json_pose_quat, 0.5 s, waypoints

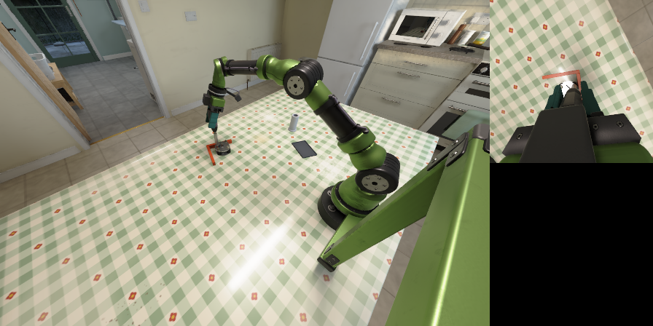R 586 131 155, 12 32 -94, 93 -36 -1, 36. Camera 38 445 547, 50 -47 -73, -69 -73 0
{"arm": {"position": [0.586, 0.131, 0.155], "rotation": [0.100, -0.812, -0.558, -0.141], "gripper": 0.036}}

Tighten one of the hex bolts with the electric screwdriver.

{"arm": {"position": [0.588, 0.130, 0.149], "rotation": [0.097, -0.811, -0.559, -0.147], "gripper": 0.026}}
